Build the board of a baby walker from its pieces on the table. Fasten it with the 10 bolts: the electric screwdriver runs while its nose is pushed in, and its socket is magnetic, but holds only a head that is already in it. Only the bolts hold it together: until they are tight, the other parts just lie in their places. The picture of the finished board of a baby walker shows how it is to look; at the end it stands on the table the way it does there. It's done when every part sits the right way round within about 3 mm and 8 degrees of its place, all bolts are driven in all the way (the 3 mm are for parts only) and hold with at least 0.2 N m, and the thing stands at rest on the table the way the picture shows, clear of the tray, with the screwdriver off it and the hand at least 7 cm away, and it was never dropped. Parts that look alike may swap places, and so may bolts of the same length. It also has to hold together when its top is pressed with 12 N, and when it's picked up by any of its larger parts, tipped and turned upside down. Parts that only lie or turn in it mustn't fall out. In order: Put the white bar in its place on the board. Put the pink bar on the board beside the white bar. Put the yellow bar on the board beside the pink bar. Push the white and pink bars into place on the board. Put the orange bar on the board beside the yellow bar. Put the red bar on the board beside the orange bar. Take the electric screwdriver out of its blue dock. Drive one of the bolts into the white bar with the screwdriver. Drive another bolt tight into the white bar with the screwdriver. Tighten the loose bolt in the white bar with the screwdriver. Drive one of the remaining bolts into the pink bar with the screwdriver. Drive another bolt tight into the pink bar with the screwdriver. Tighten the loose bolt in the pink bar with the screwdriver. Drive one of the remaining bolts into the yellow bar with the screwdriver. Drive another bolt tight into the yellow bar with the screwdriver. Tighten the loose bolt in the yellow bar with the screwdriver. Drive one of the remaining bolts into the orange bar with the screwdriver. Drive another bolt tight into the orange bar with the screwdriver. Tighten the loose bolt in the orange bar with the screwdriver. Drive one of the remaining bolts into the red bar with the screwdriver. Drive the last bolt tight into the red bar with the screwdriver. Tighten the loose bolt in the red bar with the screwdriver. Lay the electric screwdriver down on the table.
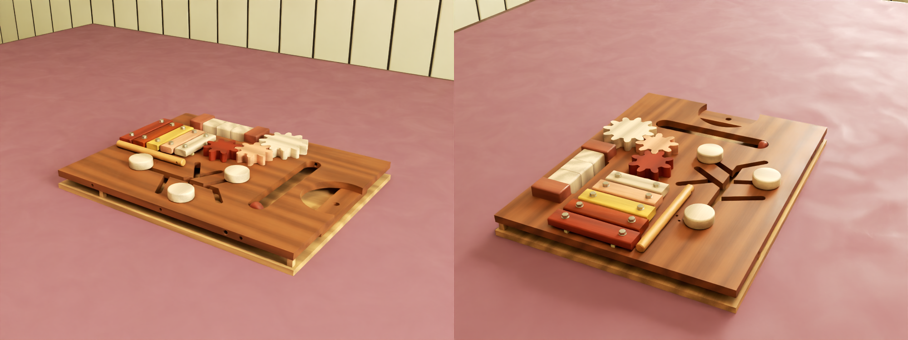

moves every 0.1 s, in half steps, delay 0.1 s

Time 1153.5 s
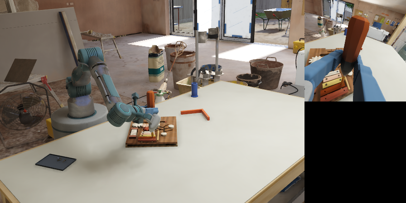C519 R499629603556528578581500442033e426571630

R501498504
R499496506
R496496505
hold
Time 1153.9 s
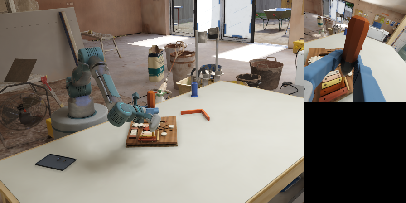C519 R499629604556528578581499441033e426570631

R497498502
R498498501
hold
hold
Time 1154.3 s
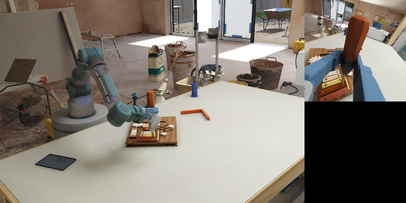C519 R499629604556527578581499441033e426570631

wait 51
R501498504
R501496504
R499496506
R498496504
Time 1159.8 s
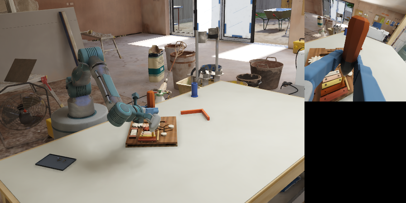C519 R499629604556528578581500441033e426570631

R497496502
R496496501
R497498500
R500498500
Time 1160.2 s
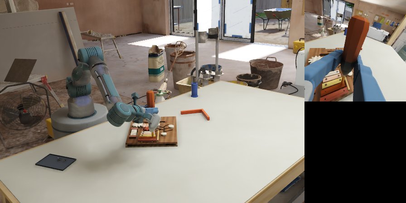C519 R499629604557527578581499441033e425570631

R503498500
R504498502
hold
R502496506
